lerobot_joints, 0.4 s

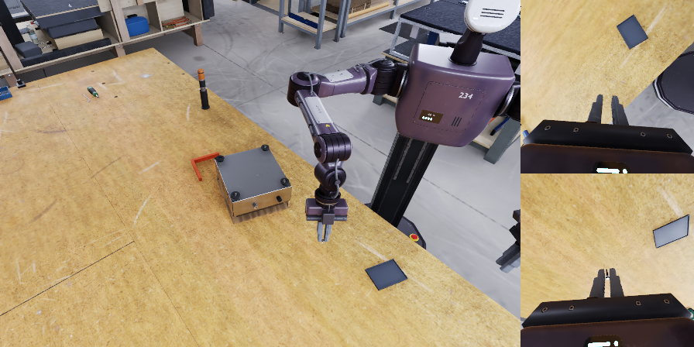R joints 96 50 -95 84 -73 0 106, 602 -264 957, 26 11 -96, -34 94 2, 8. L joints 101 65 -102 111 -62 3 54, 520 216 966, 30 -30 -91, -95 -16 -26, 15. Torso joints 714. Base. Camera 1175 -242 1748, -67 -26 -70, -36 93 0
{"right_j1.pos": 95.7, "right_j2.pos": 49.5, "right_j3.pos": -95.3, "right_j4.pos": 84.5, "right_j5.pos": -73.2, "right_j6.pos": 0.3, "right_j7.pos": 105.7, "right_grip.pos": 8, "left_j1.pos": 101.0, "left_j2.pos": 64.7, "left_j3.pos": -101.5, "left_j4.pos": 111.1, "left_j5.pos": -61.8, "left_j6.pos": 2.8, "left_j7.pos": 54.2, "left_grip.pos": 14, "t1.pos": 713.9, "forward.pos": 0.0, "left.pos": 0.0, "turn_left.pos": 0.0}

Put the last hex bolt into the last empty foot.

{"right_j1.pos": 95.7, "right_j2.pos": 49.6, "right_j3.pos": -95.3, "right_j4.pos": 84.4, "right_j5.pos": -73.1, "right_j6.pos": 0.4, "right_j7.pos": 105.6, "right_grip.pos": 6, "left_j1.pos": 101.0, "left_j2.pos": 64.6, "left_j3.pos": -101.5, "left_j4.pos": 111.1, "left_j5.pos": -61.8, "left_j6.pos": 2.7, "left_j7.pos": 54.3, "left_grip.pos": 14, "t1.pos": 713.9, "forward.pos": 0.0, "left.pos": 0.1, "turn_left.pos": -3.4}
